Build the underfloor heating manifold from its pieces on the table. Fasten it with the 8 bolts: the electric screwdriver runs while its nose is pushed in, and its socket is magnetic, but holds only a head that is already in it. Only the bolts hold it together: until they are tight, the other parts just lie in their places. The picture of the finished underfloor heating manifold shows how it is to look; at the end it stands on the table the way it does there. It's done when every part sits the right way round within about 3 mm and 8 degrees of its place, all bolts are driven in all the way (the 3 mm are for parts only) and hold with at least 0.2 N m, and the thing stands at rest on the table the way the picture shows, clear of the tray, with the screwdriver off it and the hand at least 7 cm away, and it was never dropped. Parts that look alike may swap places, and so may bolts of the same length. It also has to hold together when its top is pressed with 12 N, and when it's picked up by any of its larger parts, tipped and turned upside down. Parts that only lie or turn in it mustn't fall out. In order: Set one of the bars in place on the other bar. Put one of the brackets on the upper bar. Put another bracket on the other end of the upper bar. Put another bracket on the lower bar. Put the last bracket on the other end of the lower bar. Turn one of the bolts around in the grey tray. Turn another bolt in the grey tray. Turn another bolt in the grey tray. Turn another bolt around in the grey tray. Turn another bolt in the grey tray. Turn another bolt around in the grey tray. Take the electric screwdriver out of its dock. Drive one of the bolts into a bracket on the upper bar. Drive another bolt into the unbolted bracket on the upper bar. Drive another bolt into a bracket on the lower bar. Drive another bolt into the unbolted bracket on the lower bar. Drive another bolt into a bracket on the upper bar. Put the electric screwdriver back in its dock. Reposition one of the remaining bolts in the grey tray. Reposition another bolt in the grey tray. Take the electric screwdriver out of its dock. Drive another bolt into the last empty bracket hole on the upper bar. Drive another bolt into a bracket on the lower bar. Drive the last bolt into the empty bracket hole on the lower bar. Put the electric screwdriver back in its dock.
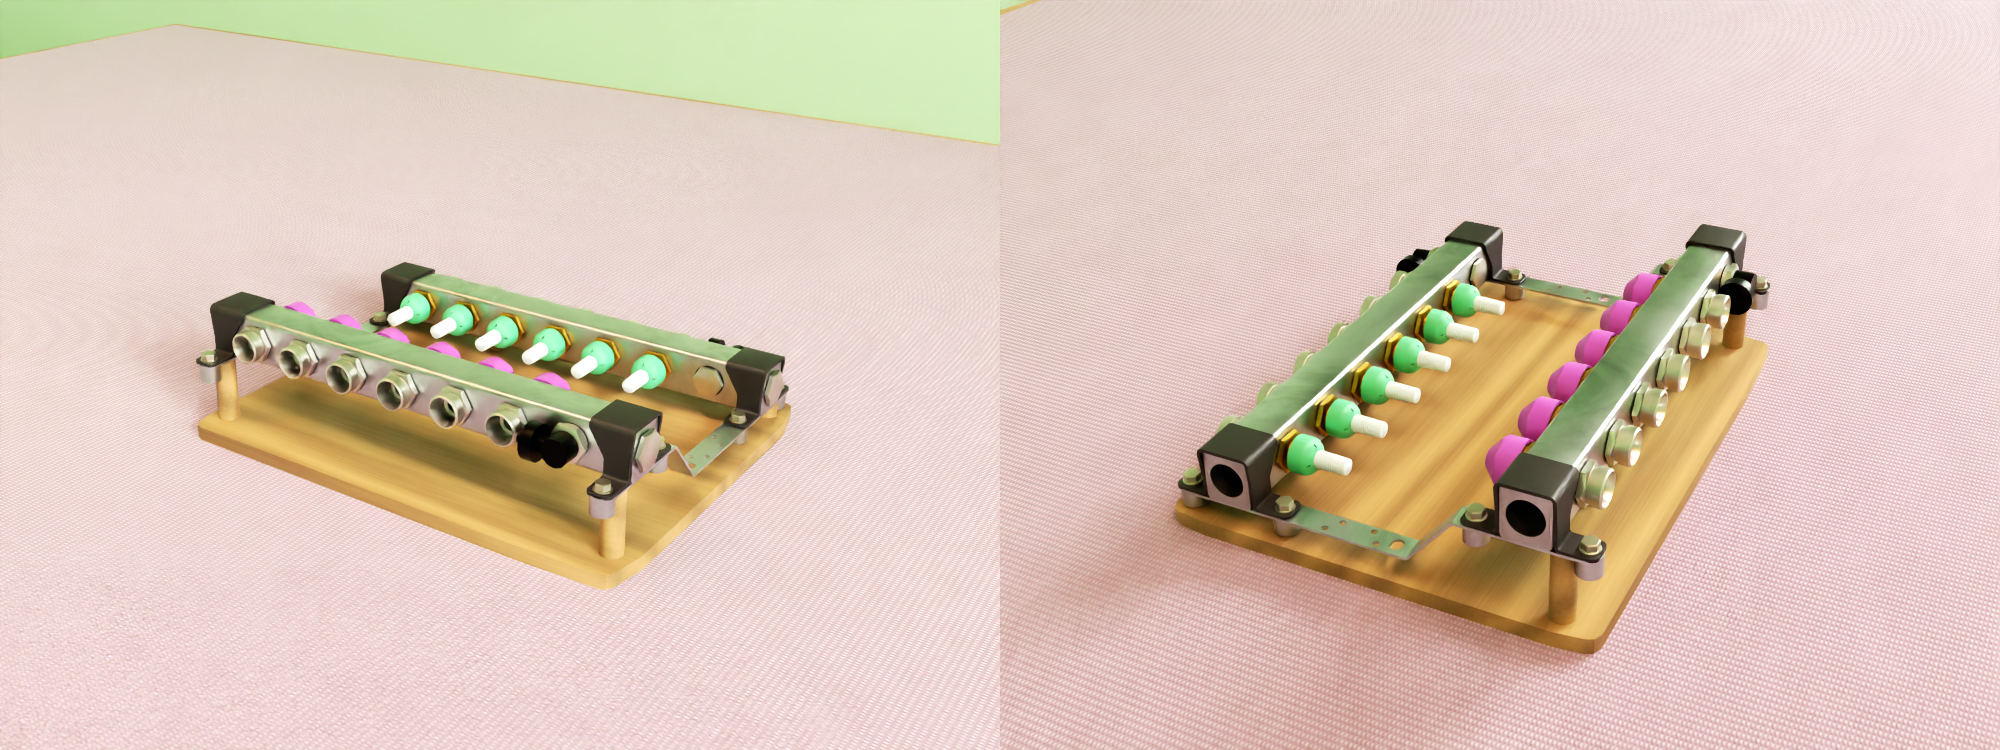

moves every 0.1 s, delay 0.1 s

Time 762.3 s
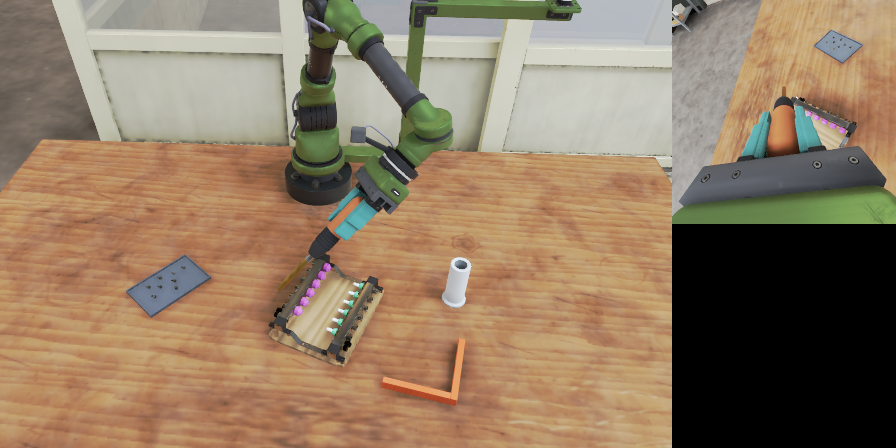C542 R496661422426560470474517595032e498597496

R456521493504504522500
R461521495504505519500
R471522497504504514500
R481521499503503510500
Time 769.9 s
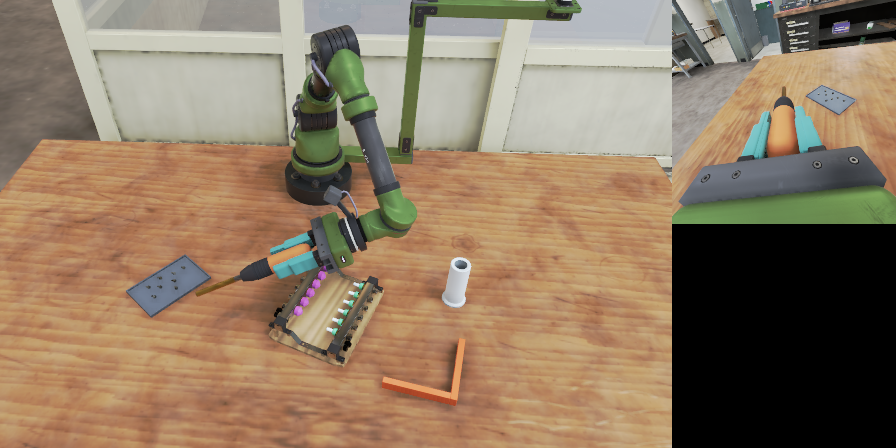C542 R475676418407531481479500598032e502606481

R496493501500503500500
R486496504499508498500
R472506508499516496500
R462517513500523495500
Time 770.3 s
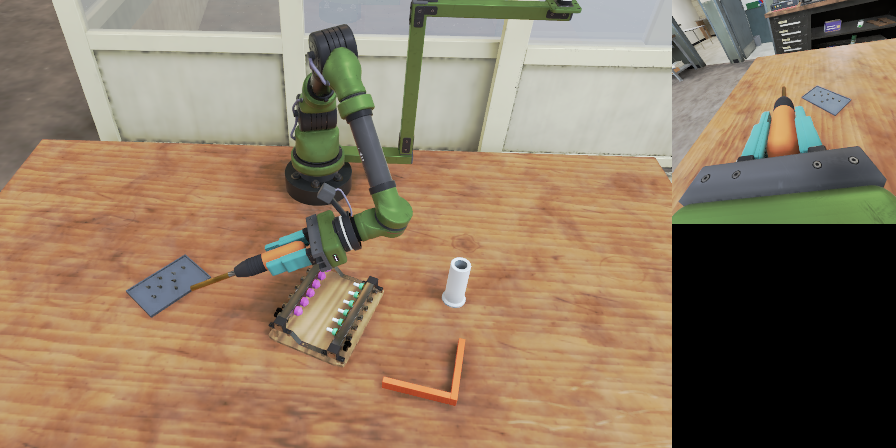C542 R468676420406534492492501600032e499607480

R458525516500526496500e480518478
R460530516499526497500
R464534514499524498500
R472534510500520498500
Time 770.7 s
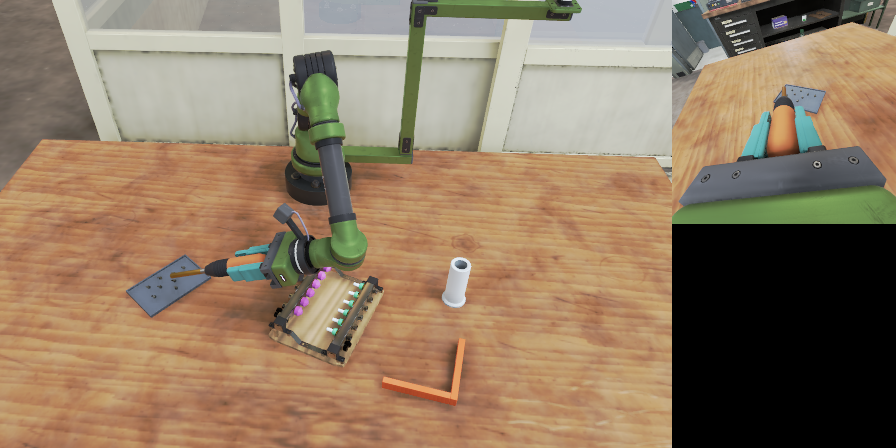C542 R451688427412540527530501595032e491616470

R479531507500515499500
R487524504500509500500
R494516502500504501500
R499508501
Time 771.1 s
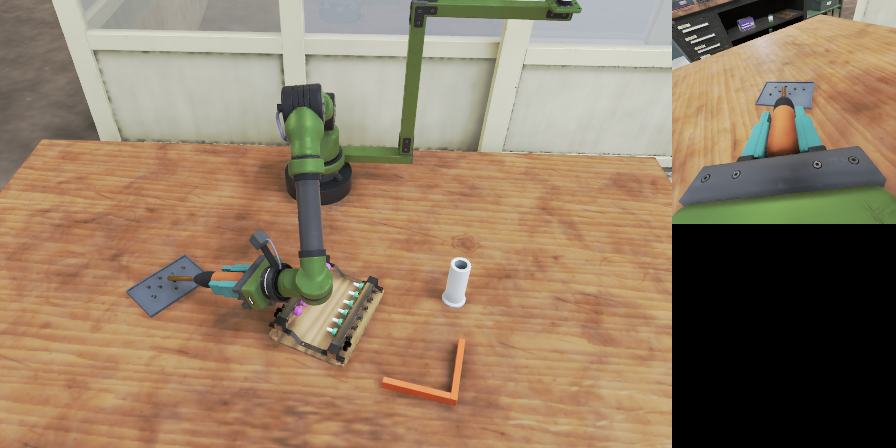C542 R445699429418540541545500589032e487625464

R500503501
R500500500500500500500
hold
R501499500
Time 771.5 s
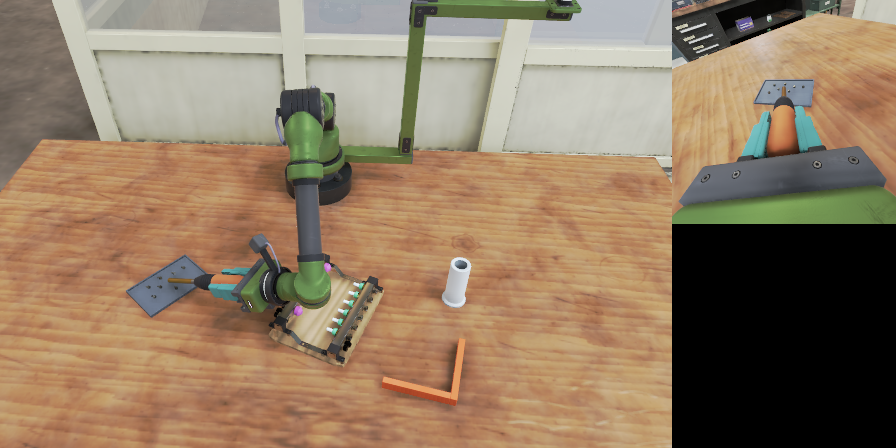C542 R445700429418541541545501589032e487626464

R501499500501500500500
hold
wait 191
R500499501497501502500
R500499502493503504500
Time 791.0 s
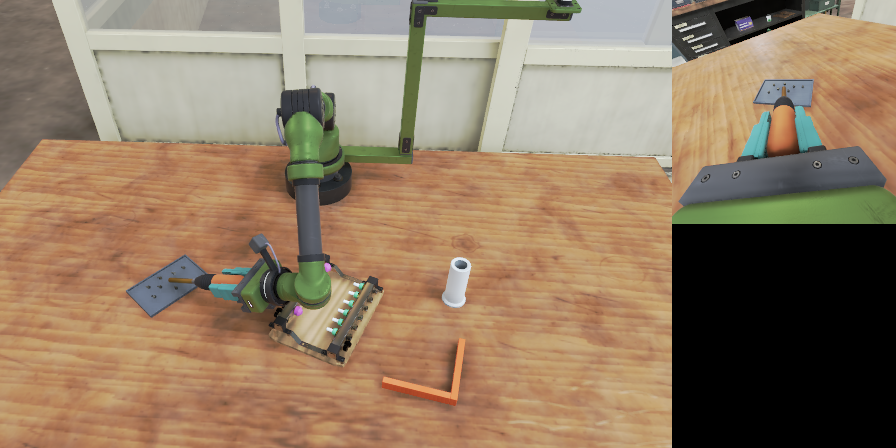C542 R445700429418541541545502589032e487626464

R501499502488505506500
R503500503483507509500
R503500503483507509500e497497502
R501499502487505506500
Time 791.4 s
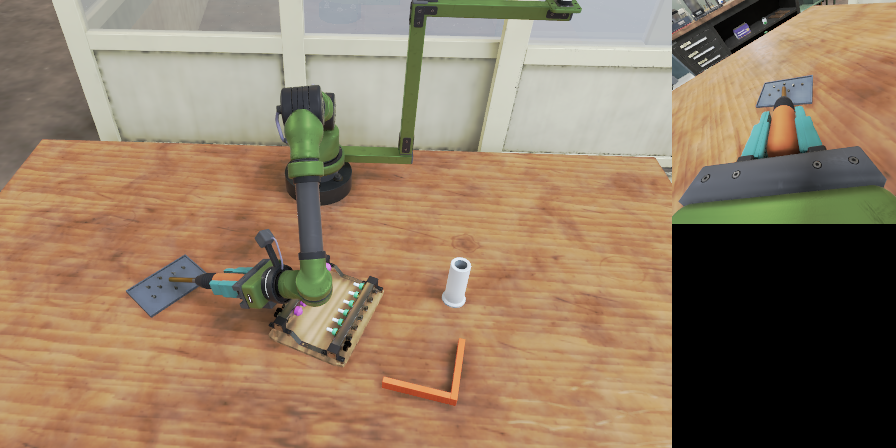C542 R446700430418540540551523583032e487624465

R500499501493503503500
R500499500
R500499500500500501500
R500499500500500501500
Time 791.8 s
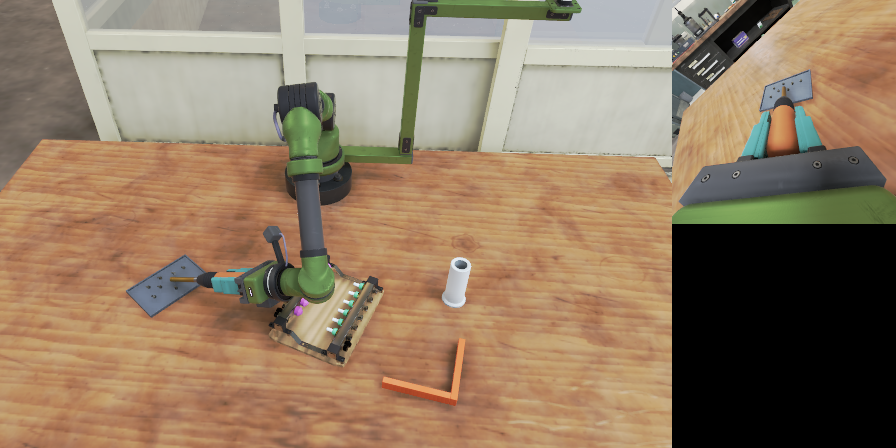C542 R446700430417541539553532579032e486624465

hold
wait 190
R498500501
R495501502
R491503504
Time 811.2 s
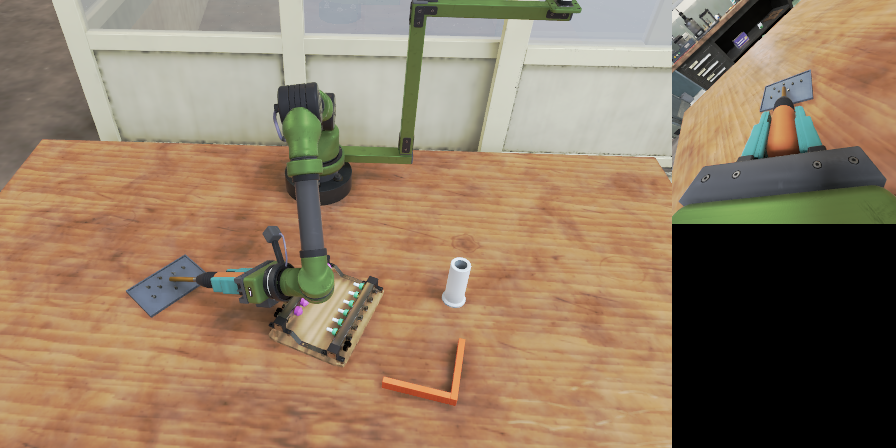C542 R445700431417541539553533578032e486624465

R488507506
R487507507
R488505506
R490502505
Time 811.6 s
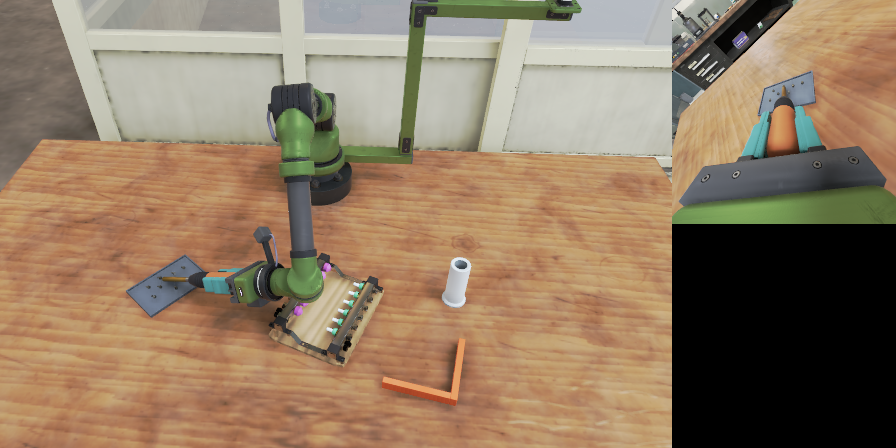C542 R440703434417540539553533578032e483624465

R492500504
R493499503
R495499503
R497500502
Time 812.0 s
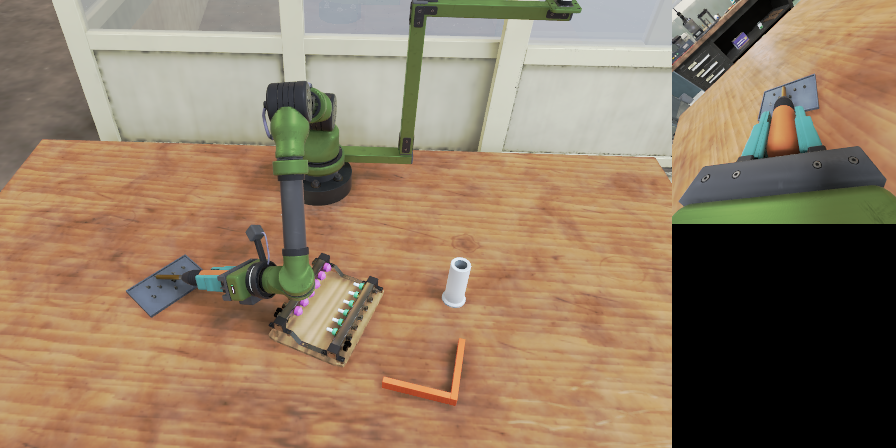C542 R437703435417540539553533578032e481623466

R498500501
hold
R498500501
hold
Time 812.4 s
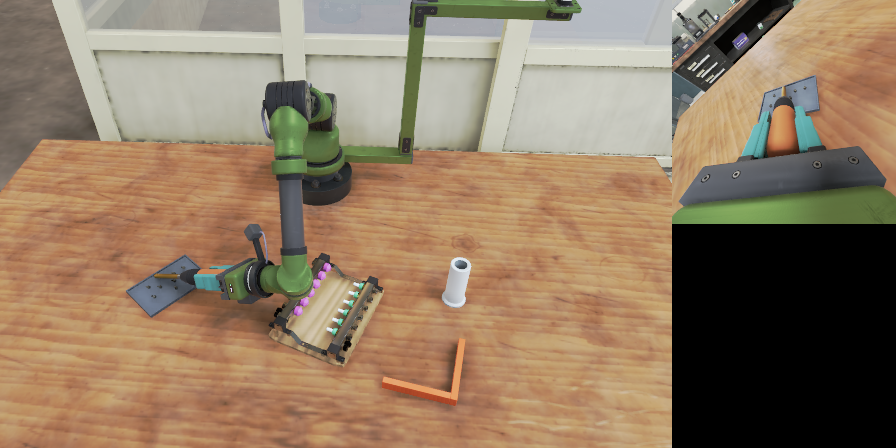C542 R436703435417540539553533578032e481623466

hold
R500500500
R503499499
R508496497
R513492494
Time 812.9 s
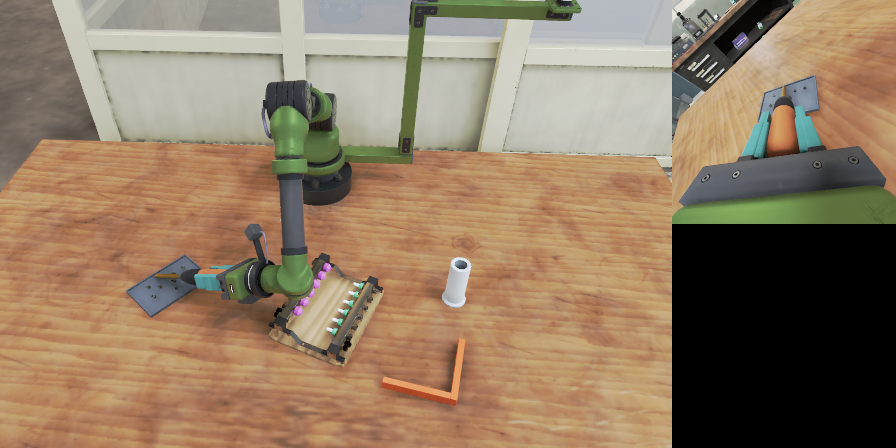C542 R438703435417541539553532578032e482623466

R513491493
R510493495
R506496497
R503498499
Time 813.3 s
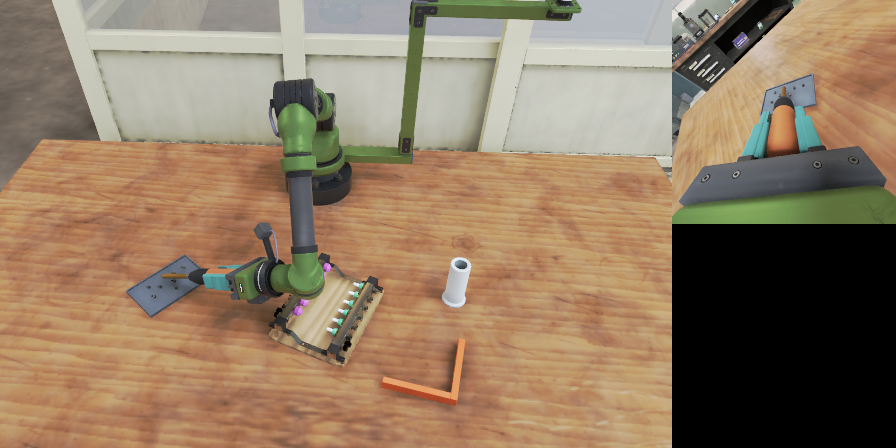C542 R442700433417541539553532578032e485623466

hold
hold
hold
hold
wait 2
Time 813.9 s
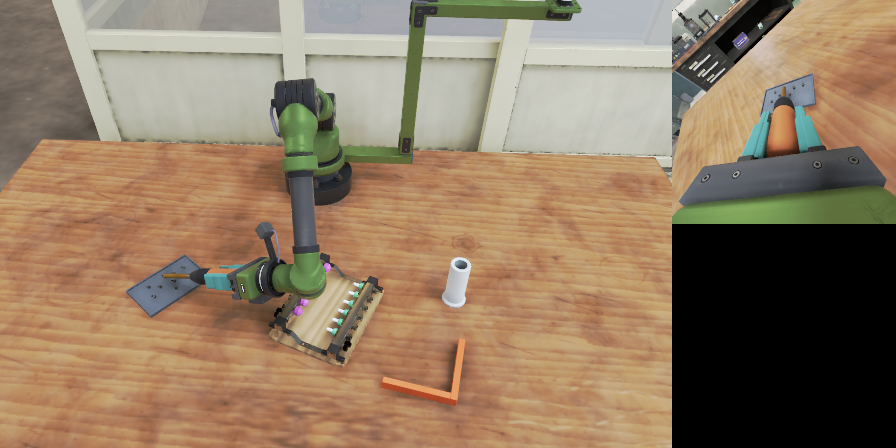C542 R442700433417541539553532578032e485622466

hold
hold
hold
hold
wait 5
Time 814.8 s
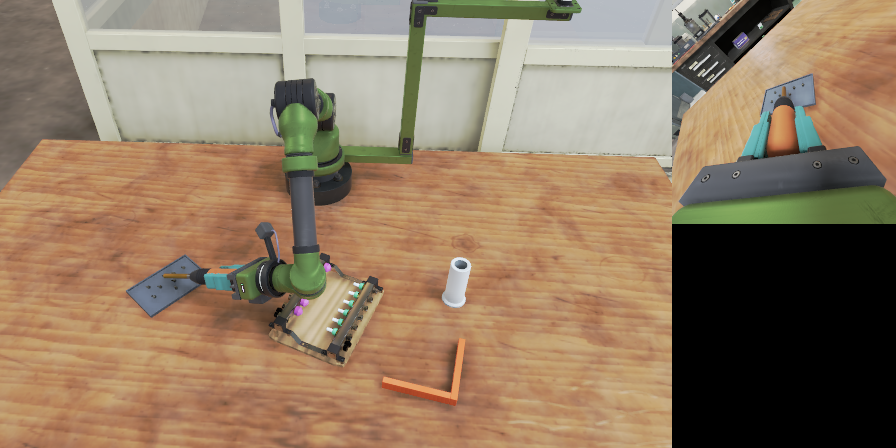C542 R442700433417541539553532578032e485623466

hold
hold
hold
hold
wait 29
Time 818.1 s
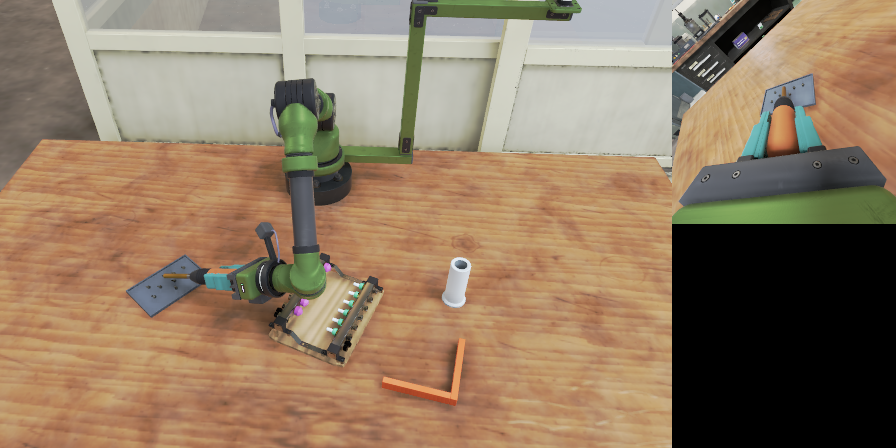C542 R442700433417541539553532578032e485623466

hold
hold
hold
hold
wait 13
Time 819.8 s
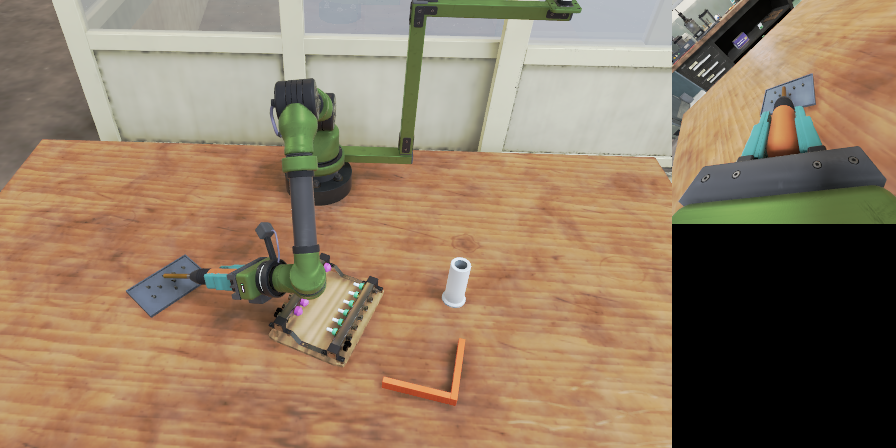C542 R442700433417541539553532578032e485623466

hold
hold
hold
hold
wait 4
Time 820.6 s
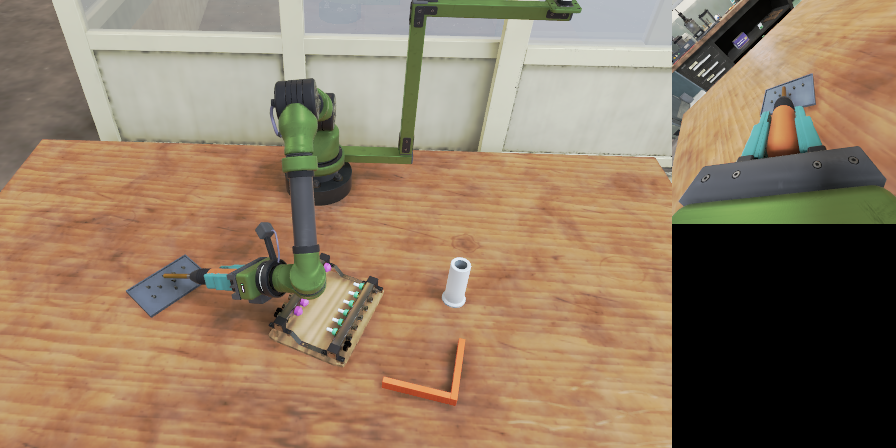C542 R442700433417541539553532578032e485623466

hold
hold
hold
hold
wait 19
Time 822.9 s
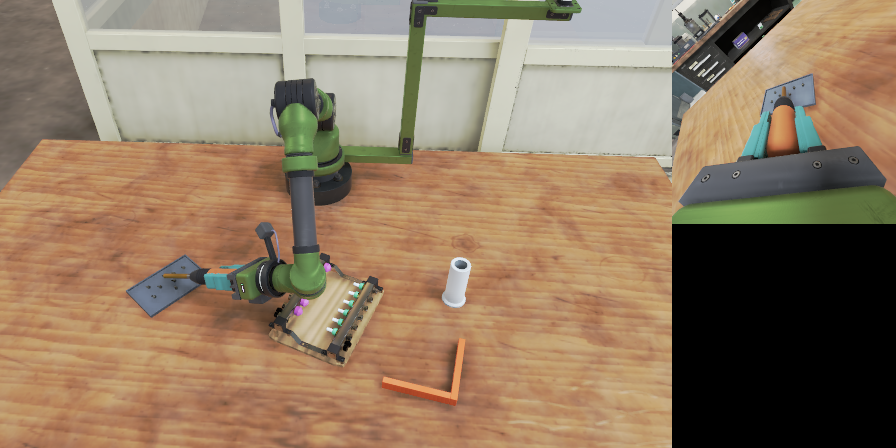C542 R442700433417541539553532578032e485623466

hold
hold
hold
hold
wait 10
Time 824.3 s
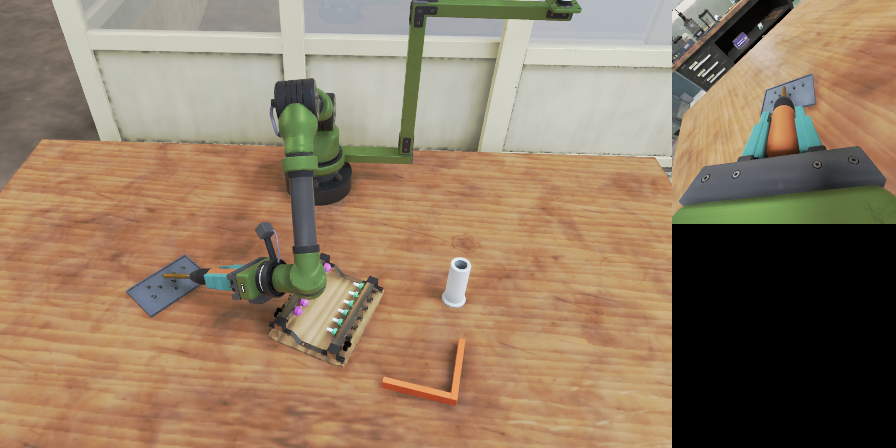C542 R442700433417541539553532578032e485623466

hold
hold
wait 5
R500497500
R501492500499500500500
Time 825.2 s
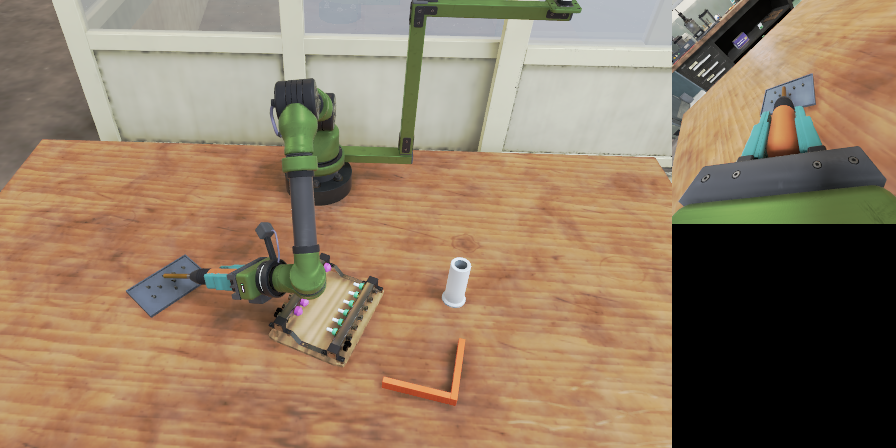C542 R442700433417541539553532578032e485622466

R505486501496500499500
R513477504490501496500
R521471507483502493500
R529468509477503490500e494459542
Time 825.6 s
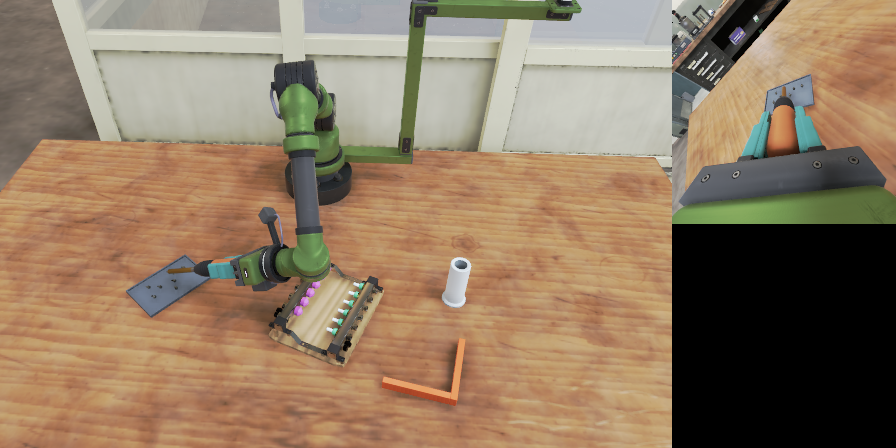C542 R447691434421551533556540572032e485612475

R535468511475505488500
R539468513475508485500
R541470513475510483500
R543471512477512481500
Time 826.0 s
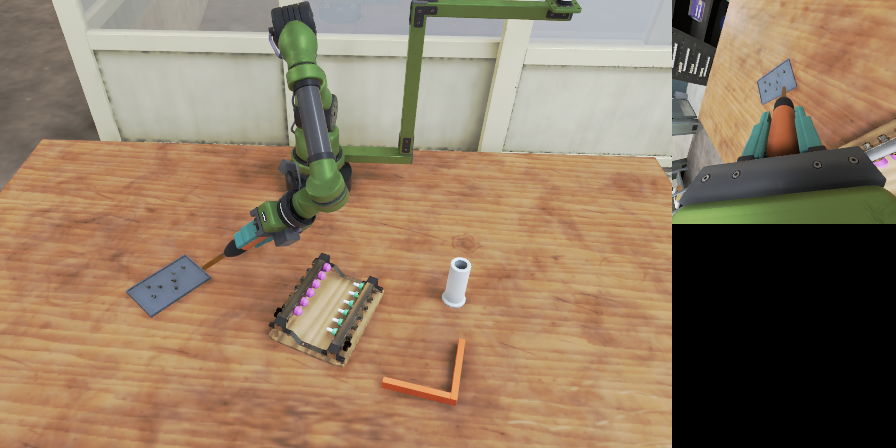C542 R464678439437576516573549548032e484596497

R544473512480514479500
R544475513483515478500
R544478515486516477500
R546482516489517475500
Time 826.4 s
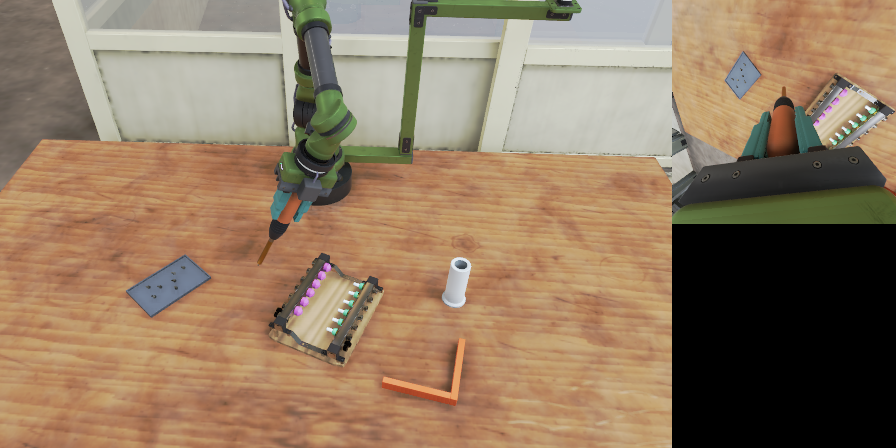C542 R483667445468595503593531518032e489590516

R544487516493517476500
R536494514497514480500
R525501511499510485500
R514506505500506492500
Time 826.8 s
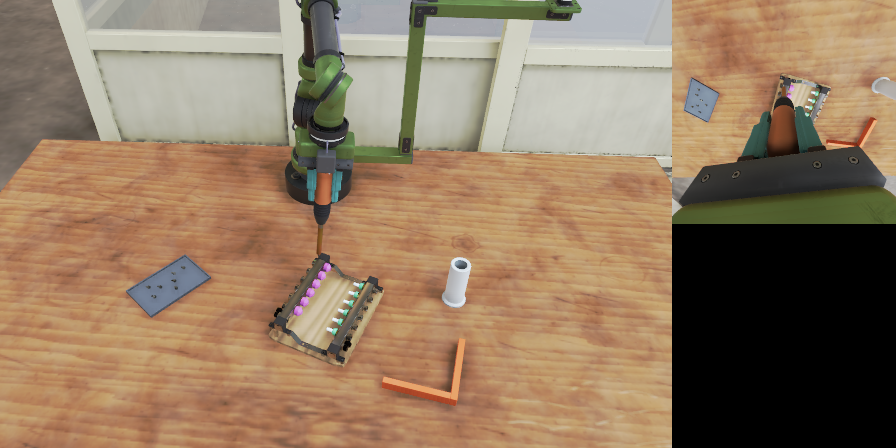C542 R498664451497600500600503497032e492588526

R506506501
R502504500
hold
R500499500500500499500
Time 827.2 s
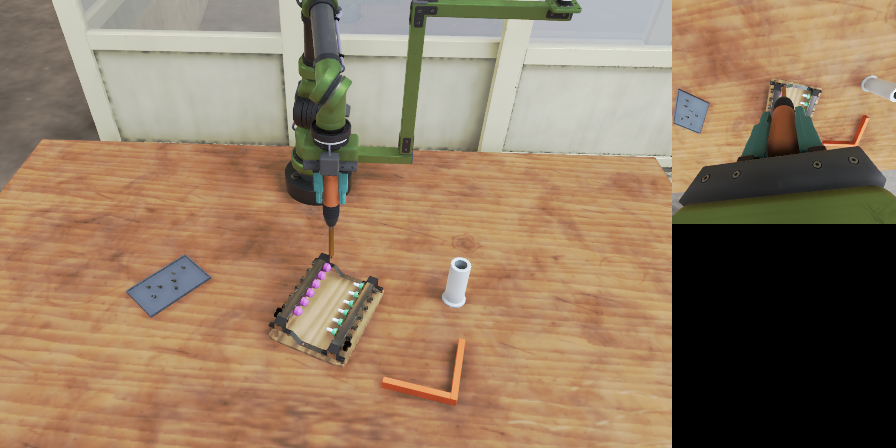C542 R499667451499600500600501495032e492588526

hold
hold
hold
hold
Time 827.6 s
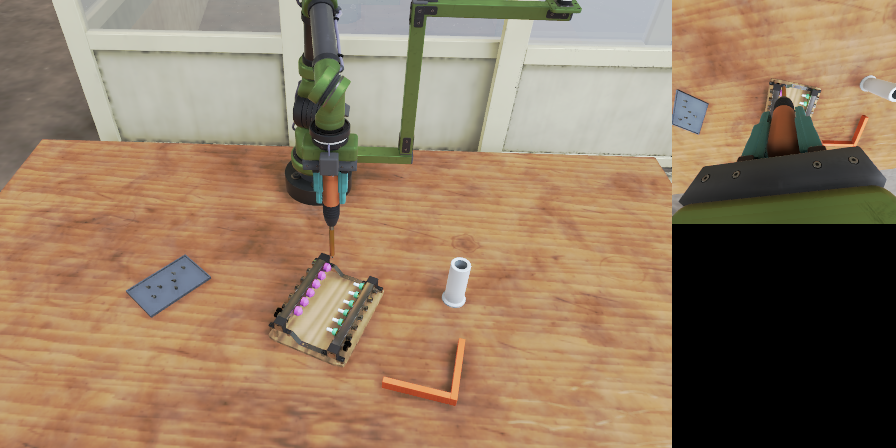C542 R499666451500600500600500494032e492588526

hold
hold
hold
hold
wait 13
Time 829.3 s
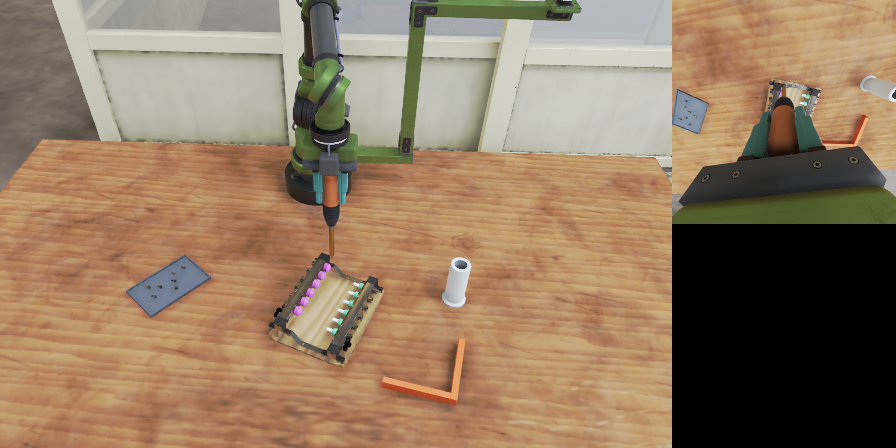C542 R499666451500600500600500494032e492588526

hold
hold
hold
hold
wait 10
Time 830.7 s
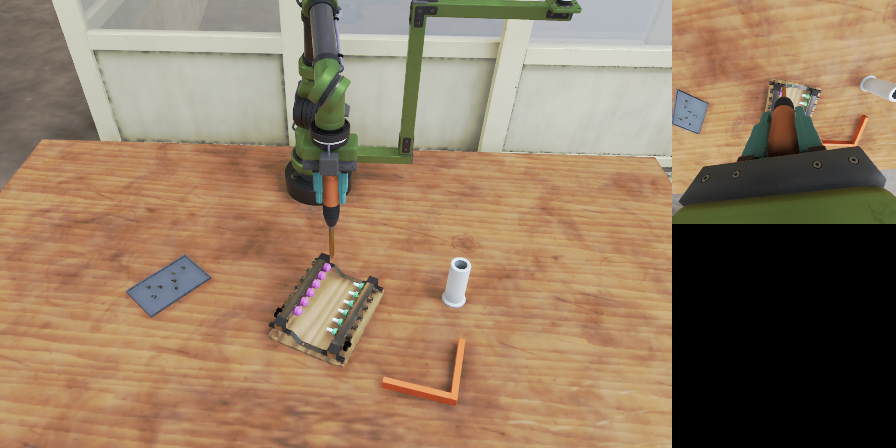C542 R499666451500600500600500494032e492588526

hold
hold
hold
hold
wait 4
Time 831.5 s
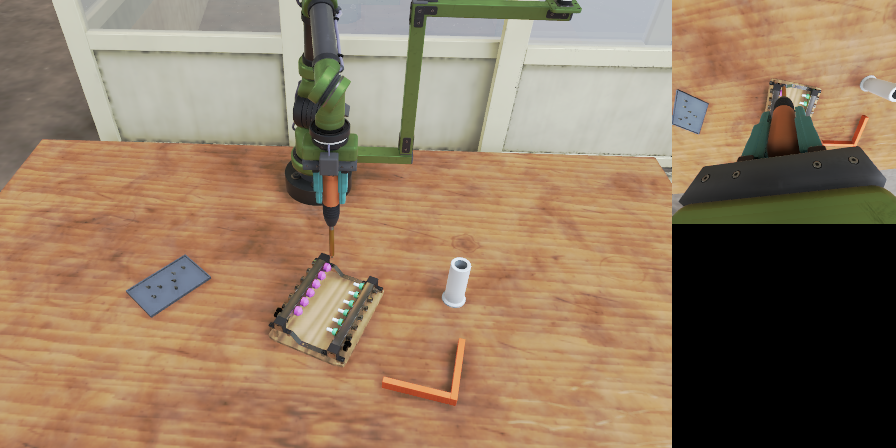C542 R499666451500600500600500494032e492588526

hold
hold
hold
hold
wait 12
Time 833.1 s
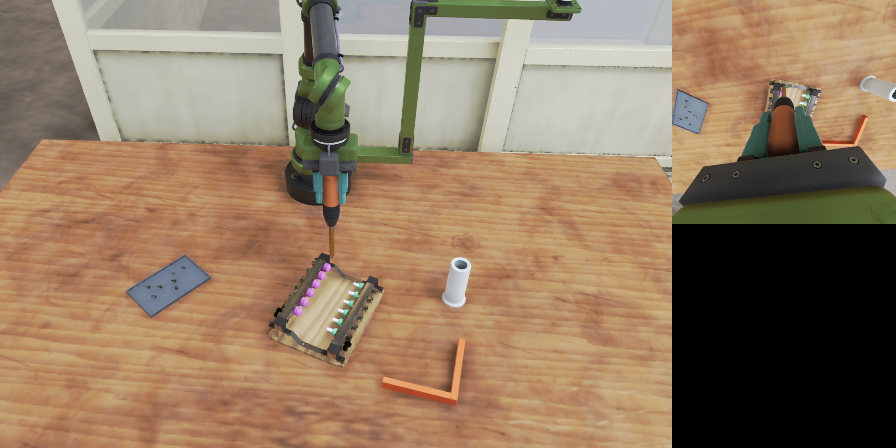C542 R499666451500600500600500494032e492588526

hold
hold
hold
hold
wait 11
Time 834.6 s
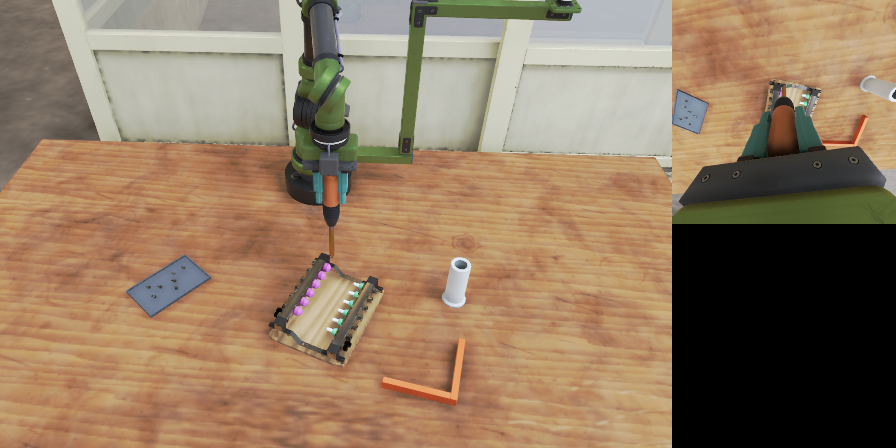C542 R499666451500600500600500494032e492588526

hold
hold
hold
hold
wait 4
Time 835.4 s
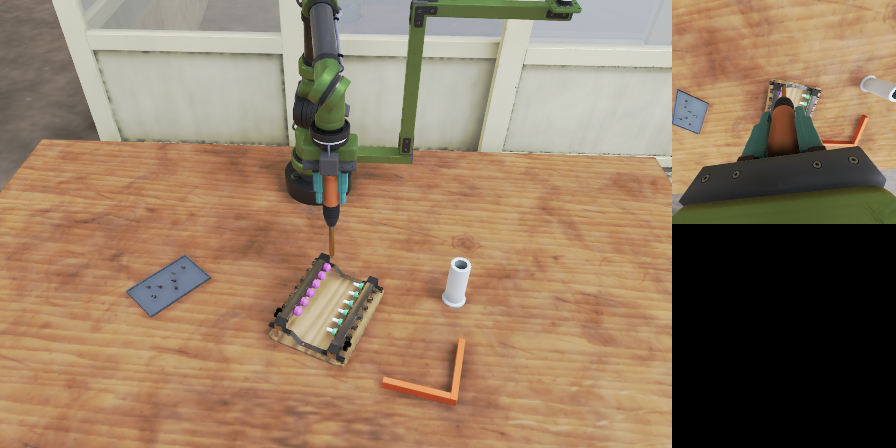C542 R499666451500600500600500494032e492588526

hold
hold
hold
hold
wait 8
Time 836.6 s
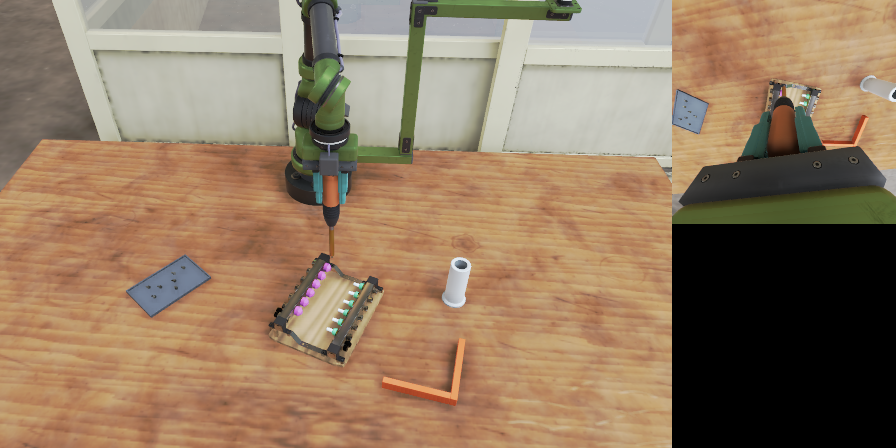C542 R499666451500600500600500494032e492588526

hold
hold
hold
hold
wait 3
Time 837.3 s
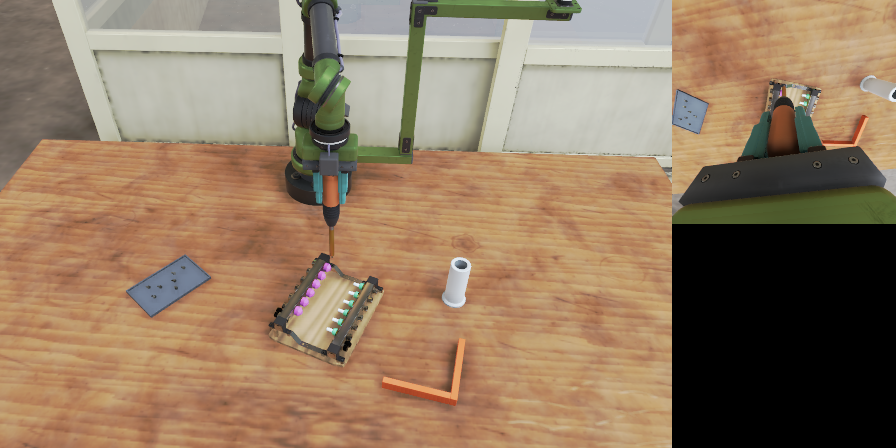C542 R499666451500600500600500494032e492588526

hold
hold
hold
hold
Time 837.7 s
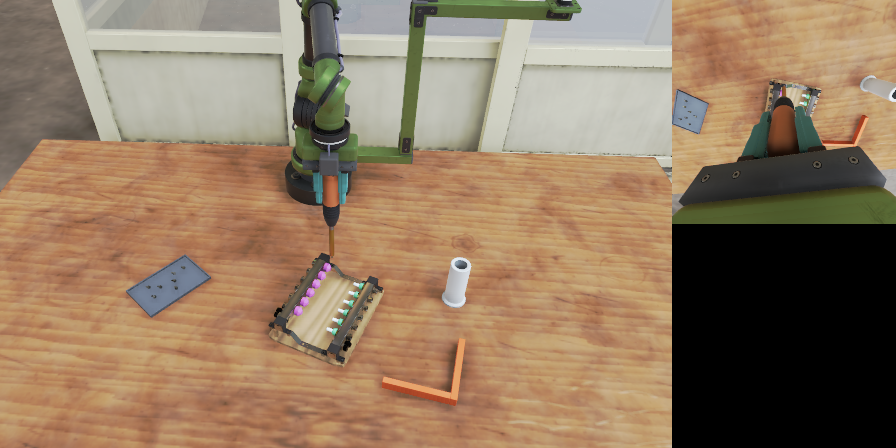C542 R499666451500600500600500494032e492588526

hold
hold
hold
hold
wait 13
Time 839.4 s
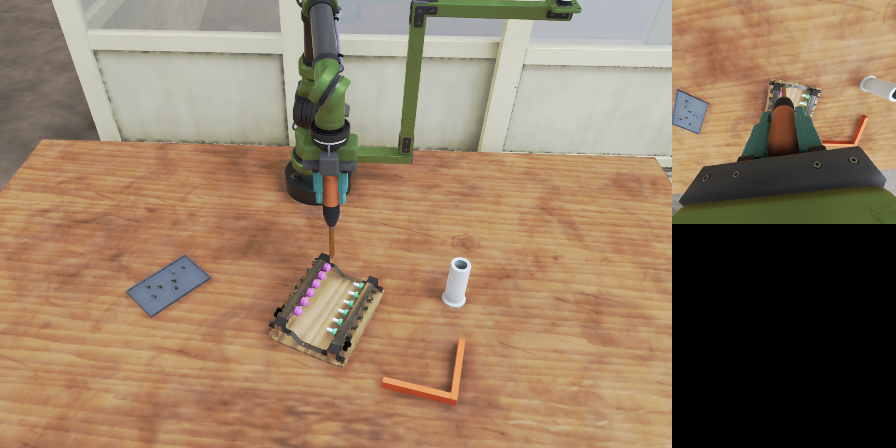C542 R499666451500600500600500494032e492588526

hold
hold
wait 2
R500501500
R500503499
